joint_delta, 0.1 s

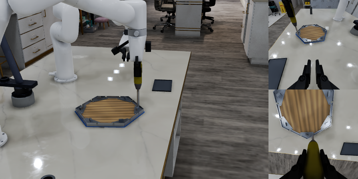R joints 37 29 2 85 0 65 -150, 538 49 184, 0 1 -100, -15 99 1, 34. L joints -54 9 22 134 45 81 -147, 408 349 144, 0 -86 -52, -100 0 0, 12. Camera 814 -1153 620, -22 89 -39, 97 23 -2

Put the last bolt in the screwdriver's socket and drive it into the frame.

R499498501500500502499466
